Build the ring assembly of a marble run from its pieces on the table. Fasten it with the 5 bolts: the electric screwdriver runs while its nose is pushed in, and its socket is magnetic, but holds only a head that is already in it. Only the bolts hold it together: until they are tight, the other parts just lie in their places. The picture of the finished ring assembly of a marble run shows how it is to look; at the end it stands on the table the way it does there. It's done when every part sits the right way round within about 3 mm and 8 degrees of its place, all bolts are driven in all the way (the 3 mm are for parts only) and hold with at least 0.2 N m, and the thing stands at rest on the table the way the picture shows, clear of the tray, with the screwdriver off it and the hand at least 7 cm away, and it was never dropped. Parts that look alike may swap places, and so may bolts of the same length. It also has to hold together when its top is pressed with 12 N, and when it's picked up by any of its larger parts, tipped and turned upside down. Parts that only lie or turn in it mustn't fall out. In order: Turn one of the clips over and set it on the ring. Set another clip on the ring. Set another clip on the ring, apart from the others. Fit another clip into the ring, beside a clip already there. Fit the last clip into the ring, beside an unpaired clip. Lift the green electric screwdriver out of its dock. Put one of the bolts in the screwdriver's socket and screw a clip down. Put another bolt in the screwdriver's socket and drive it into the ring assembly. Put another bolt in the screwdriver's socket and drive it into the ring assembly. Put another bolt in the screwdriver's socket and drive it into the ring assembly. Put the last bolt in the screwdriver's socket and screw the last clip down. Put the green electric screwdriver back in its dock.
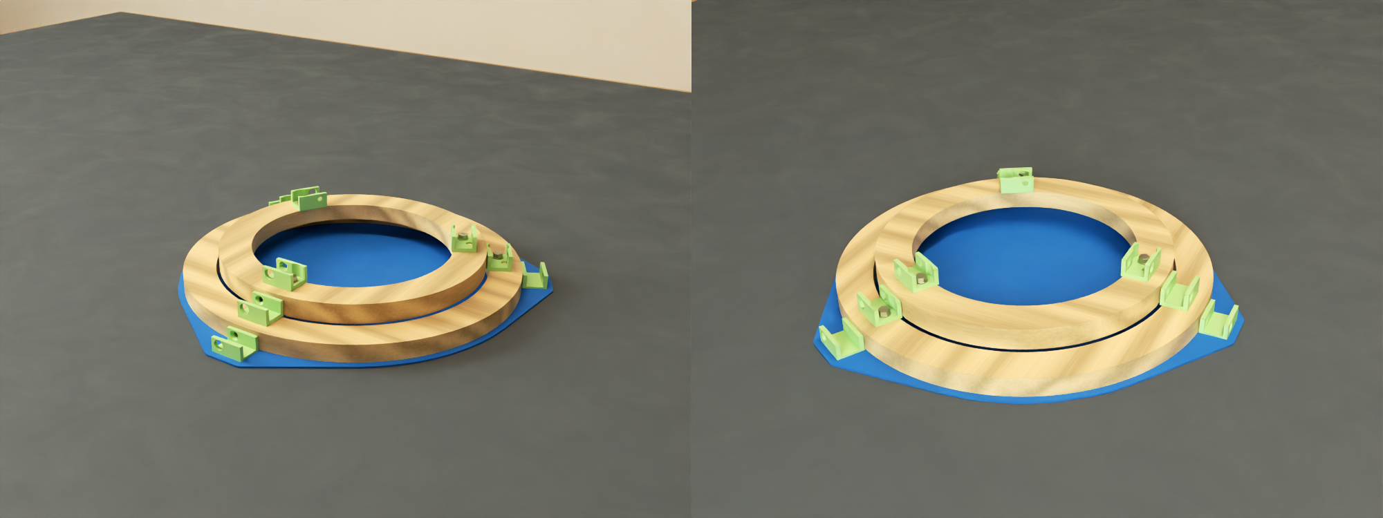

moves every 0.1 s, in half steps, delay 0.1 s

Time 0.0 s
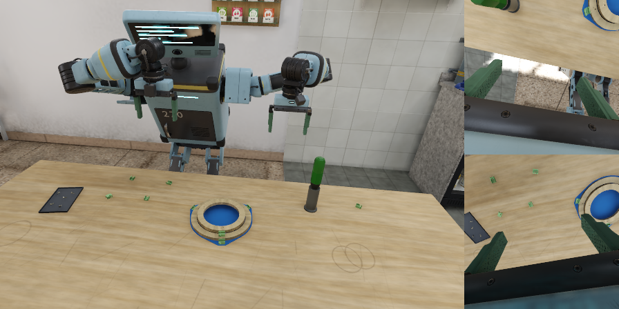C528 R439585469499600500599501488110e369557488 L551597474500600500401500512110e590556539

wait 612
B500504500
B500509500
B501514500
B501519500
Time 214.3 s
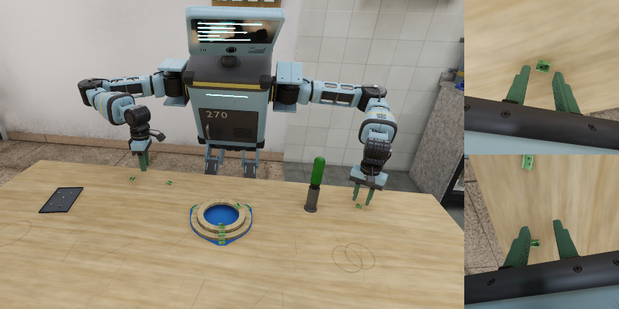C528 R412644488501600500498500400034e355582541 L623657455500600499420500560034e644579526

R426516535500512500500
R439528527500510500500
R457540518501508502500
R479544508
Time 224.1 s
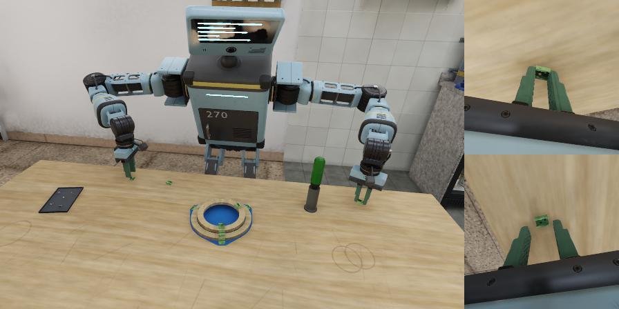C528 R398657495500600500490500401034e354582555 L623653455500600499420500560019e644578528

L500404500503500501500
L500400500
L499402498
L500402500
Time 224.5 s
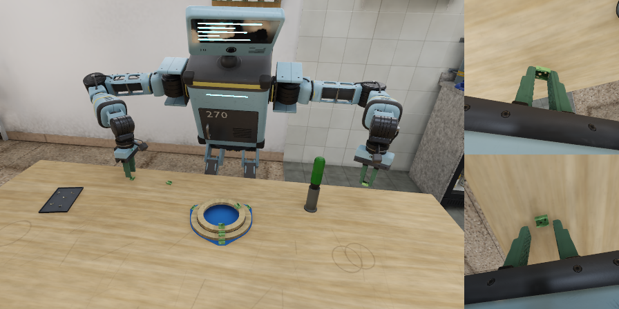C528 R398657495500600500490500401034e354582555 L623631455500600500420500561019e645576529

L498402501500498500500
L487402498500494500500
L468410498502490499500
L440434494502480499500
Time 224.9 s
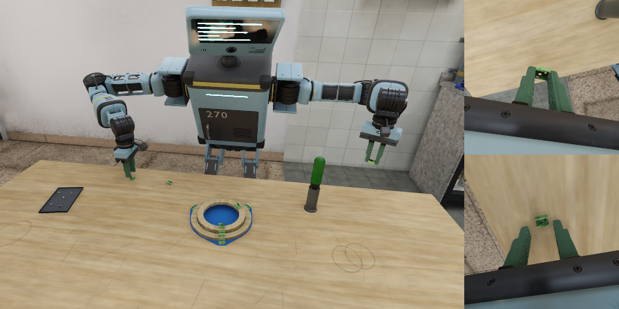C528 R398657495500600500490500401034e354582555 L621609455500600500418500558019e644575524

L413458491500472500500e485500444
L400482492500466500500
L397496492500464500500e478498441
Re498506501 L397502492500464500500
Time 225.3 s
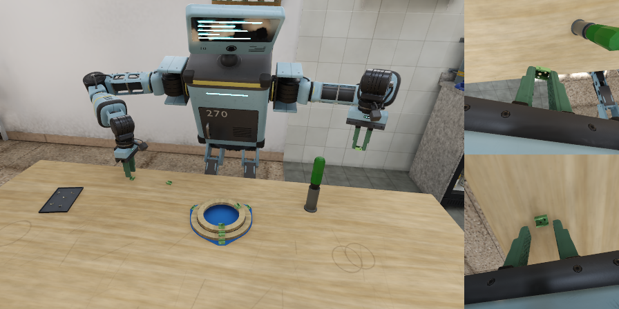C528 R398657495500600500490500401034e354580555 L602601453501600500408501538019e639576511

L397500492500464500500e469498432
L397500492501464502500
L398496489498464501500e457488432
Re500506500 L394506491500464500500e454480434
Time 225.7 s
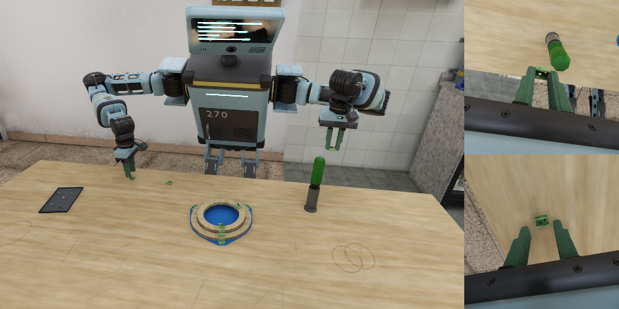C528 R398657495500600500490500401034e354580555 L579601451501600500401501512019e631575496

L394502491498464501500e451464438
L395498493498462501500
L395496493499464503500e439468441
L397502492501464502500e432462445
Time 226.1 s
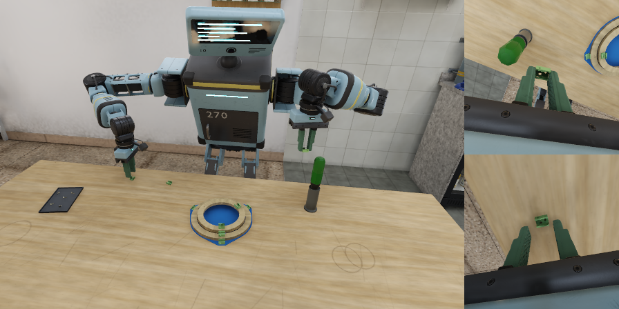C528 R398657495500600500490500401034e354581555 L555601450501600500401501484019e618568482

Re500502500 L399500491500464500500
L396502490498464501500e420482448
L396500490498464501500
R499496498500500500500 L394494491498464501500
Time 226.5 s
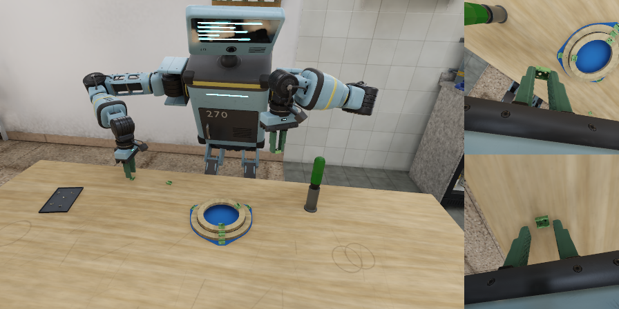C528 R398657495500600500490500401034e354581555 L532601447501600500410501457019e600563470

L395504493500464500500
L396500490498464501500e406484472
Re499504503 L396500490498464501500
L400498492498464501500
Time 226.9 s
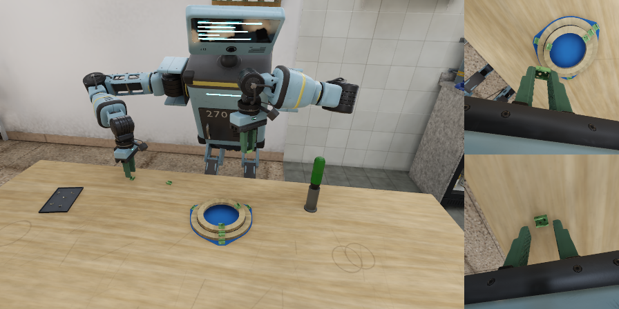C528 R398657495500600501490501401034e354582555 L509602445502600500425502434019e579559463

L399498491497464502500
L403518490498466501500
R500500500 L410528491498470501500
L436550494500478500500
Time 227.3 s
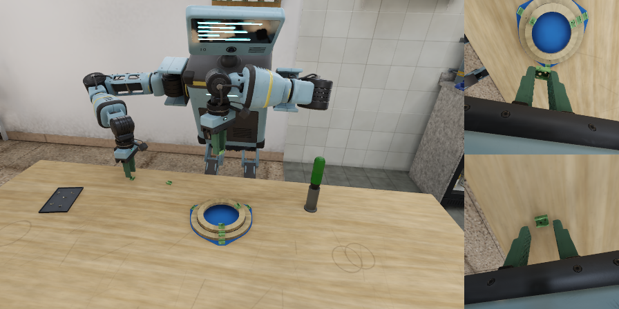C528 R398657495500600500490500401034e354581555 L487603443502600500445501416019e558559461

L459570497500484500500
L480580498498492501500
L495582499
L500582500
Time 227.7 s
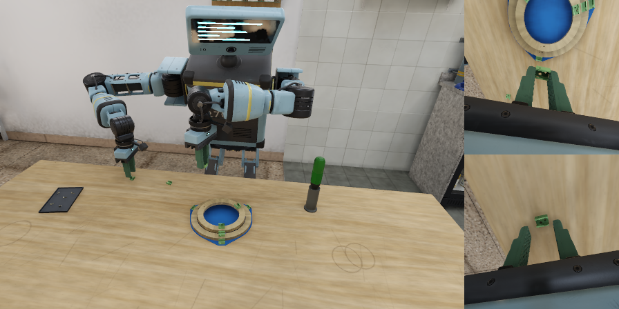C528 R398657495500600500490500401034e354581555 L479619443502600499454500411019e553568460

L500584500
L500582500
L500580500
L500574500
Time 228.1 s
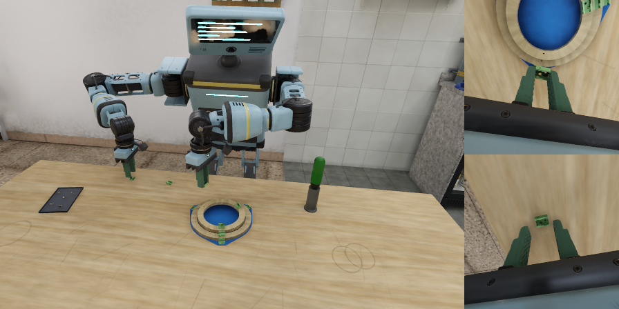C528 R398657495500600500490500401034e354581555 L479637443502600499454500411019e553579460

L500566500
L500546500
L500528500
L500512500
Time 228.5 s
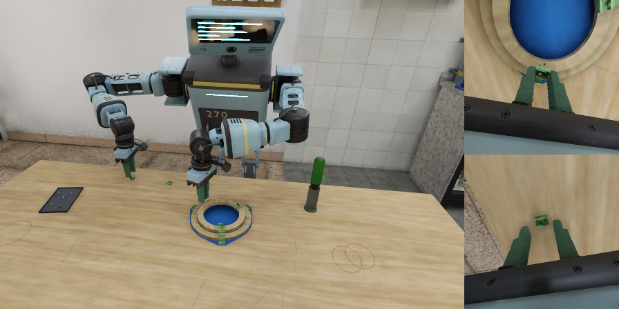C528 R398657495500600500490500401034e354581555 L479650443502600499454500411019e552585460

hold
hold
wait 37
L500504500
L500510500
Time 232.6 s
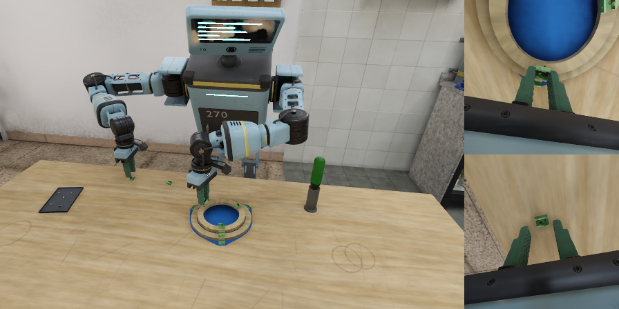C528 R398657495500600500490500401034e354581555 L479650443502600499454500411019e552585460

L498514501
L498518501
L500516500
L500510500
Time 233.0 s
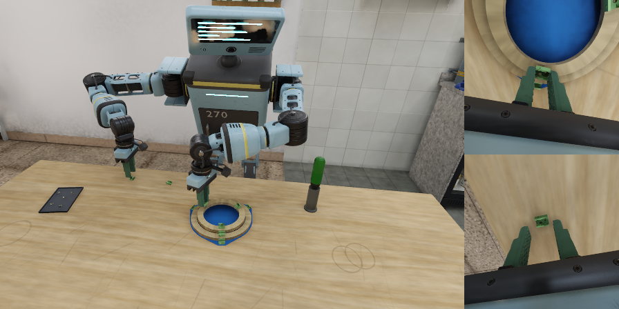C528 R398657495500600500490500401034e354581555 L479654443502600499454500411019e552587461

L500506500
L501506502
L501504502
L502504499
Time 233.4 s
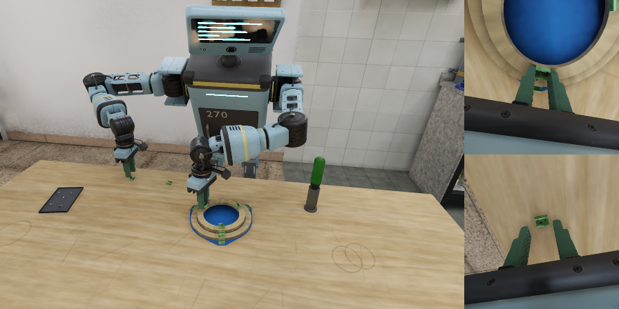C528 R398657495500600500490500401034e354581555 L479655443502600499454500411019e552588461

L500504500
Le501494497
hold
L498500501
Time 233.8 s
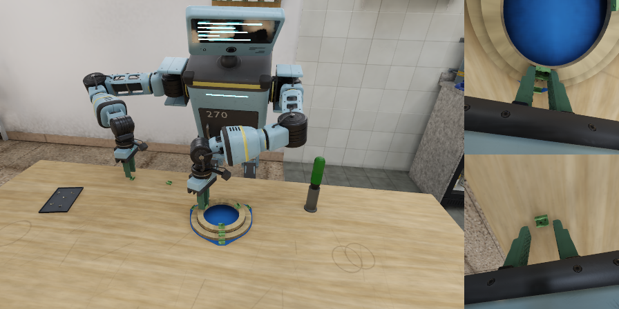C528 R398657495500600500490500401034e354582555 L479656443502600499453500411019e552587460

hold
L499502498
hold
L500504500
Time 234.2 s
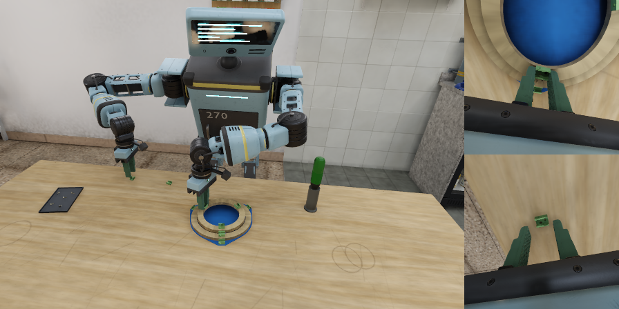C528 R398657495500600500490500401034e354582555 L478656443502600499454500411019e551588460

hold
L500504500
hold
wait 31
L500504500501500502514
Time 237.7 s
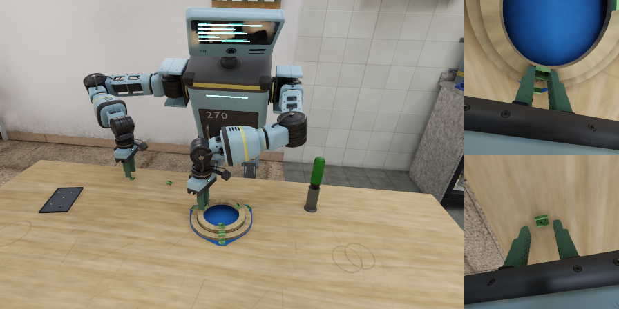C528 R398657495500600500490500401034e354582555 L478656443502600499454500411019e551588460

L500504500501500502511
L500502500
L500496500
hold
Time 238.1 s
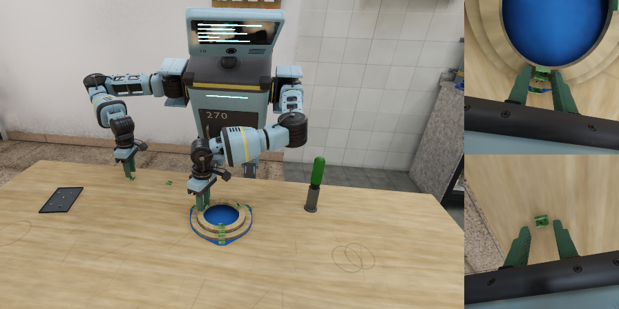C528 R398657495500600500490500401034e354582555 L478656443501600500454500411030e552588460

hold
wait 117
L500492500
L500482500
L504464500
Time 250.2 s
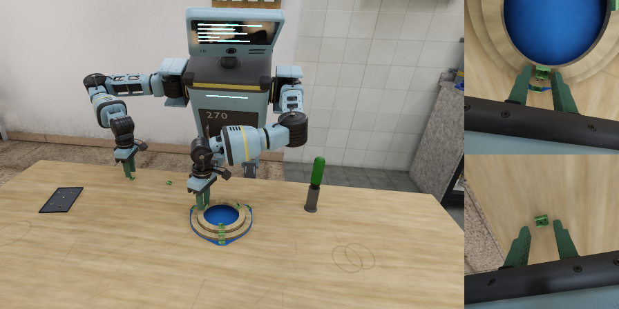C528 R398657495500600500490500401034e354582555 L478654443501600500454500411030e552587460

L514452496499502498536
L533446489500508500500
L555448483502514499500e554466496
L575456478502518499500
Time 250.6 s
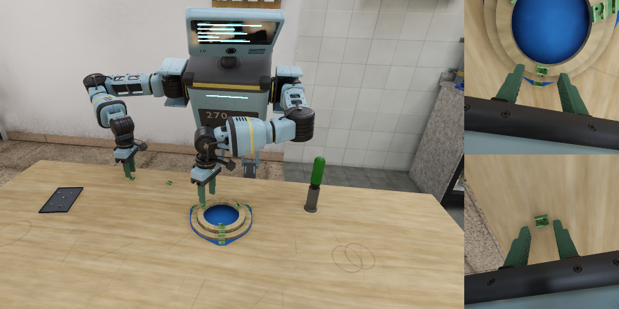C528 R398657495501600500490500401034e354582555 L486643441501600499448500414064e560581459

L586466476500520500500
L592472475500522500500
L593472472502522499500e582480512
L591472473502522499500
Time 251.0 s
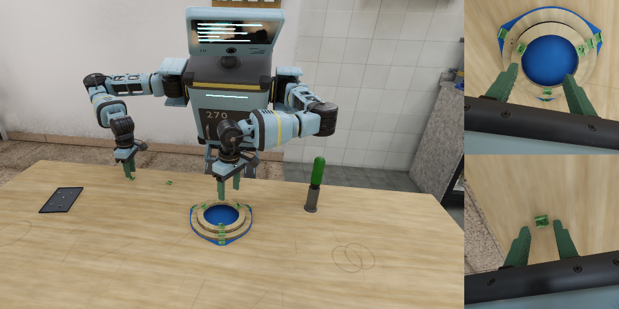C528 R398657495500600500490500401034e354582555 L506636435501600499435500424066e578576461

L591470473500522500500
L593470472500522500500
L591472473502522499500
L593474472502522499500e562484526
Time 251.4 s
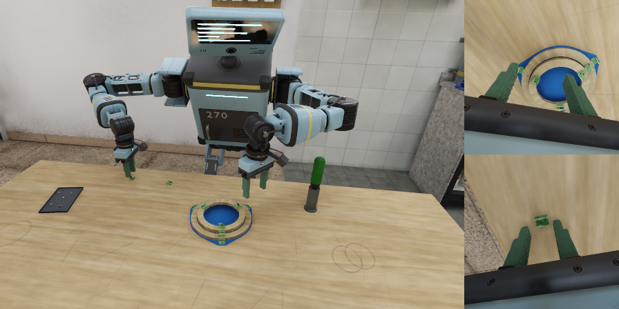C528 R398657495501600500490500401034e354582555 L526629429501600500423500436066e594574465

Re500496500 L594476474500522500500
L592472475500522500500e555490530
Re501494497 L593470472500522500500
L594480474502522499500
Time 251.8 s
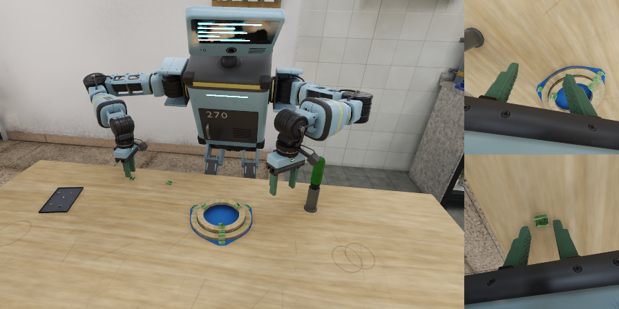C528 R398657495501600501490501401034e354582555 L547624424500600500413500450066e607571472

L591470473500522500500
L594476481502524499500
L592468489499526498500
L584464512499528498500
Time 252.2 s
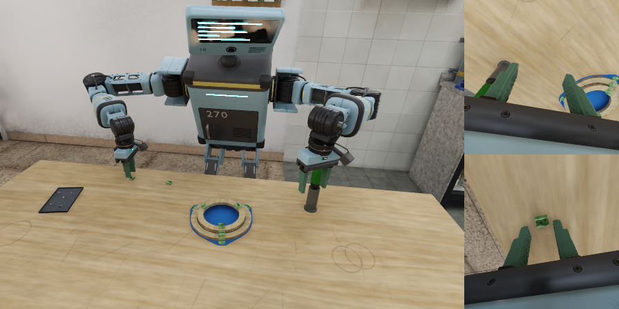C528 R398657495500600500490500401034e354582555 L568617419500600500405500468066e616570479

L571460537500532500500
L547460563500532500500
L521464583500528500500
L503470591502524499500
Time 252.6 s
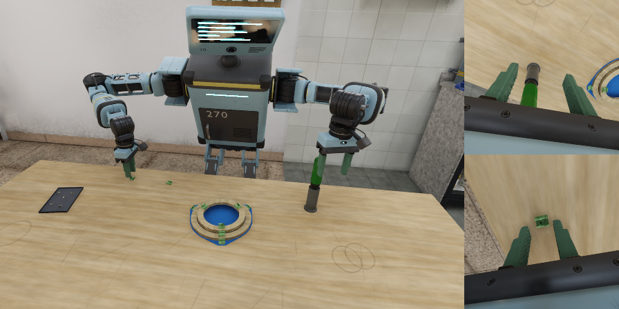C528 R398657495501600500490500401034e354582555 L579609432500600499400500490066e627569491

L493474590502522499500
L492480580503518501500e525494538
L493488562503514501500
L495498538
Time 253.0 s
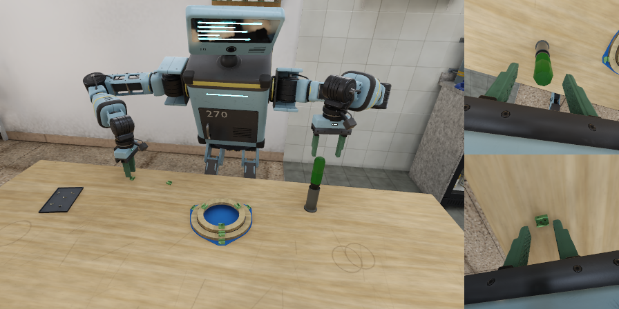C528 R398657495501600500490500401034e354581555 L578604449500600499400500505066e633568500

L497506518
L499506505500502500500
hold
hold
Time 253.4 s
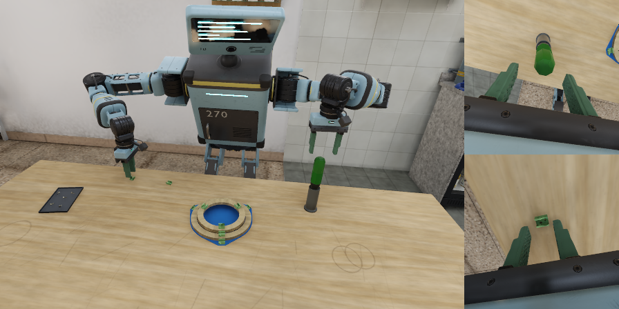C528 R398657495500600500490500401034e354581555 L577605452500600499400500507066e634569501

hold
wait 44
R500504500
R500510500500502500500
R500518500
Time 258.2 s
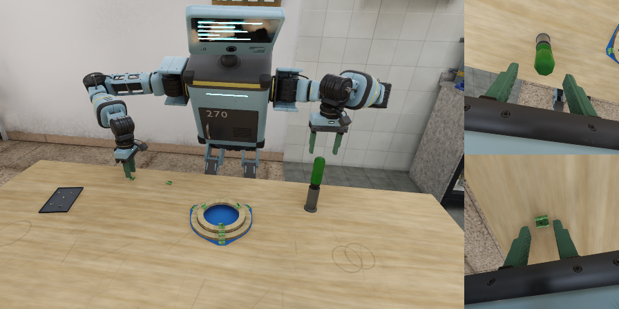C528 R398658495500600500489500401034e354582555 L577605452500600500400500507066e634569501

R499522498500502500500
R501518497
R502512499
R500506500
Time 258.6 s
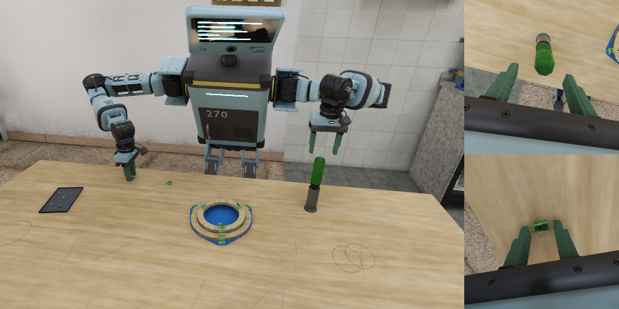C528 R398662494501600500488500401034e354583553 L577605452500600500400500507066e634569501

hold
hold
R500500500500500500466
hold
hold
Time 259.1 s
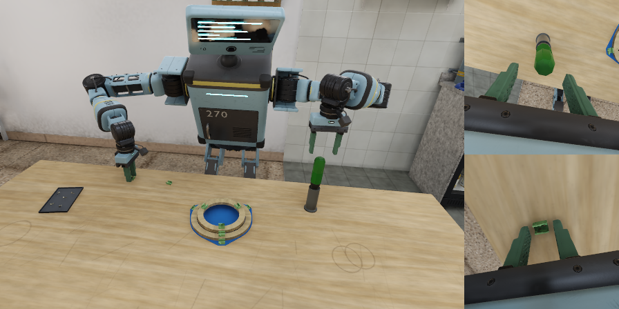C528 R398662494500600500488500401022e354583553 L577605452500600500400500507066e634569501

hold
hold
hold
hold
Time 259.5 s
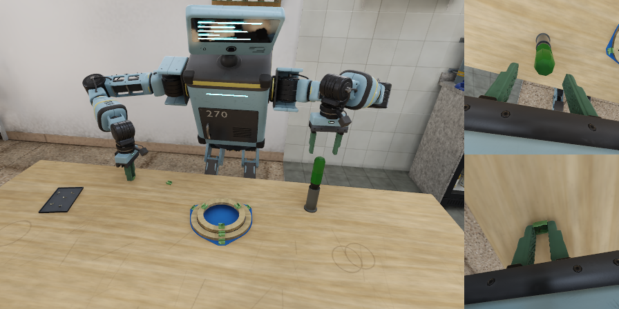C528 R398662494500600500488500401019e354583553 L577605452500600500400500507066e634569501

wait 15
R500496500
R500488500
R500474500
R502458499
R510446494500502500500
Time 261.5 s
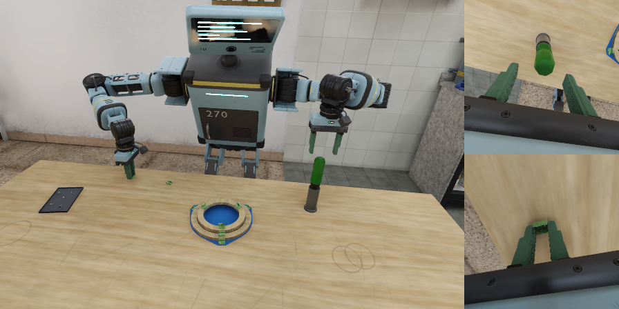C528 R398658494500600500488500401019e354581555 L577605452500600500400500507066e634569501

R520440486
R537444473502506499500
R559460462502508499500e507502426
R573478451502510499500 Le500498500
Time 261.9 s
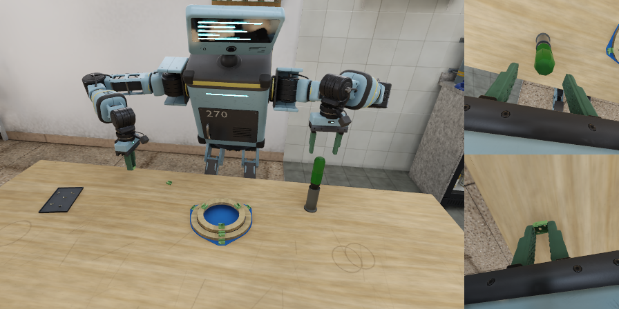C528 R404645490501600500484501401019e355581546 L577605452500600500400500507066e634569501

R580490447500510500500e525508394
R584500445500512500500
R583502448502512499500
R584496445499512498500
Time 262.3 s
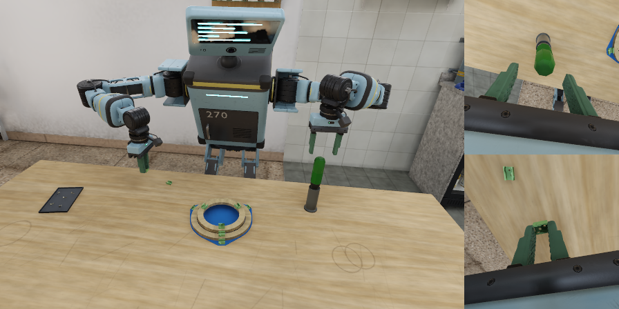C528 R422644479500600502476502403019e362583522 L577605452500600500400500507066e634569500

R587500446500510500500 L500500500
R585502447502510499500e560504410
R587502446502512499500 Le501492502
R587500446499512498500e571504425
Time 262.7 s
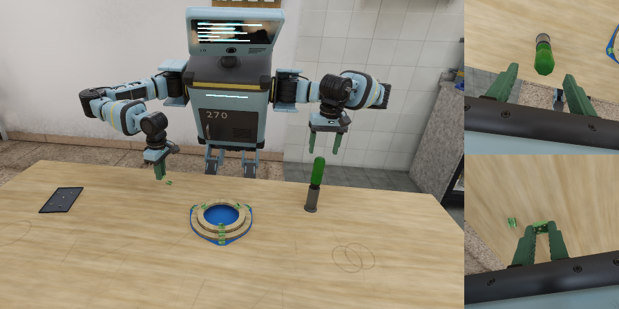C528 R441644467501600503468503405019e376584502 L577605452500600500400500507066e634569500

R587500446499510498500 Le501496502
R582504451502510499500
R580498447500512500500
R576510452500510500500
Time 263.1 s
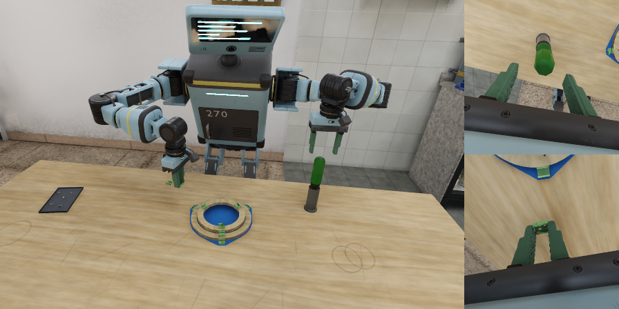C528 R460644455501600504460504408019e393585488 L577605452500600500400500506066e634569501

R568516454499508498500
R549526466499508498500
R528536481
R512534493
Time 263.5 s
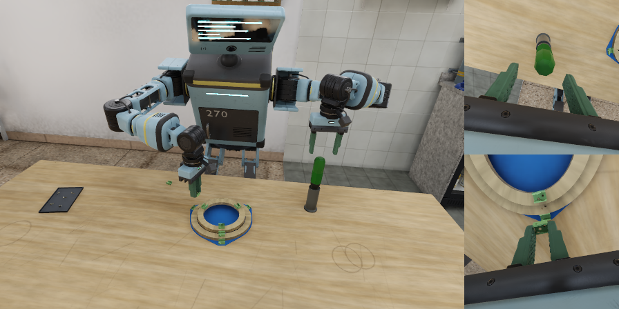C528 R473648446502600504454504411019e405589482 L577605452500600500400500507066e634569501

R503522498
R499512498
hold
hold
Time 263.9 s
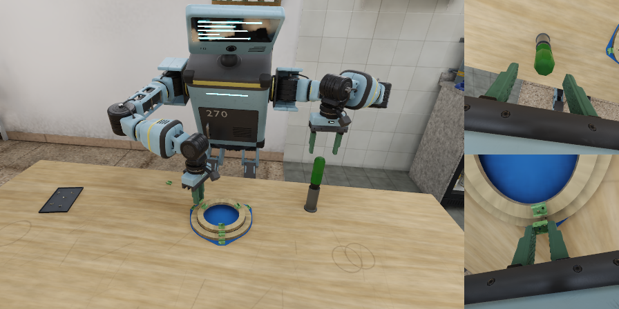C528 R474653446502600503454504411019e406591482 L577605452500600500400500507066e634569501

hold
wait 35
R498504501
R497510502498500501500
R496516500
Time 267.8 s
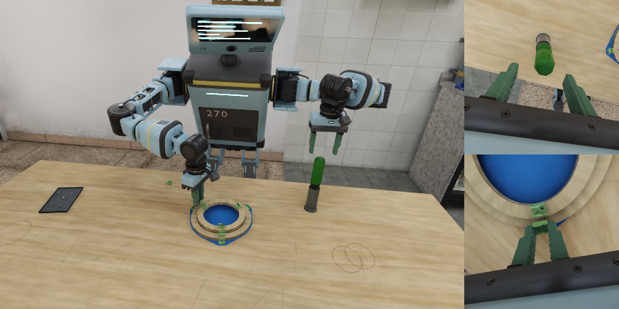C528 R474653446502600503454503411019e405591482 L577605452500600500400500507066e634569501

R497518499
R499518498
R502514499
R503510498
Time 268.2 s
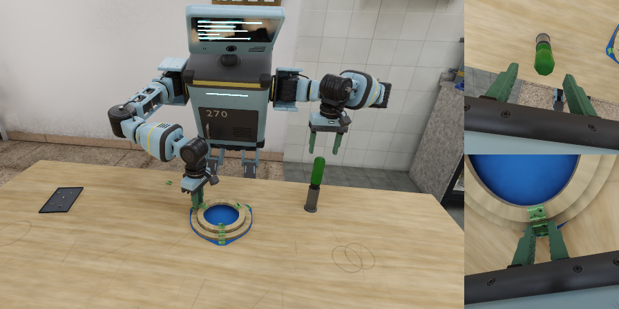C528 R473657446502600503454503411019e406593483 L577605452500600500400500507066e634569501

R502506499
R502504499
R502504499
hold
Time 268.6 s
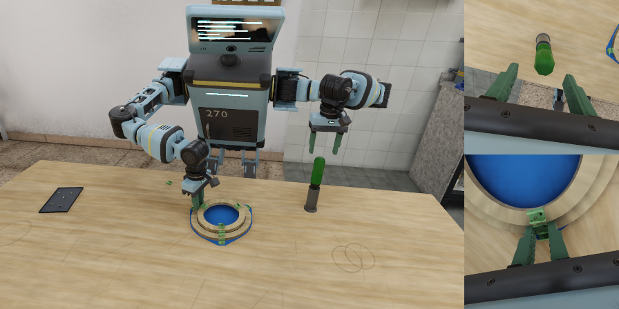C528 R474658445502600503454503411019e406593482 L577605452500600500400500507066e634569501

R501502502
R501502502
R500502500
R499502498
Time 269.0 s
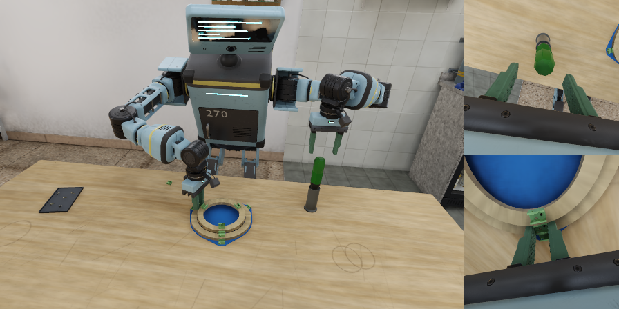C528 R474659446502600502454503411019e406594482 L577605452500600500400500507066e634569501

hold
R500502500
hold
R500504500
hold
R500504500
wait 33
R500502500500500500514
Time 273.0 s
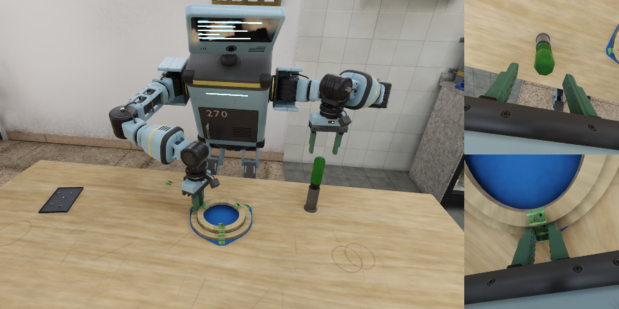C528 R474659446502600502454503411019e406594483 L577605452500600500400500507066e634569501

R500500500500500500511
R500498500
hold
hold
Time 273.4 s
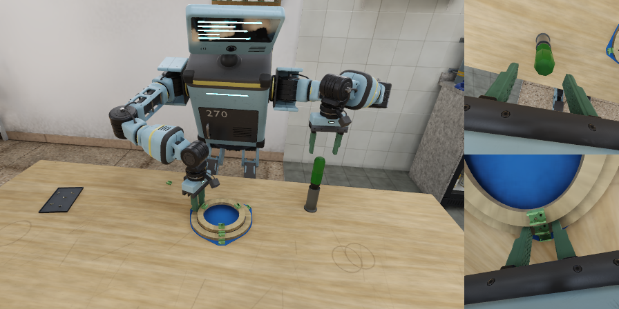C528 R474659446502600502454503411030e406594482 L577605452500600500400500507066e634569501

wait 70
R500498500
R500490500
R500478500
R498462504500498500500
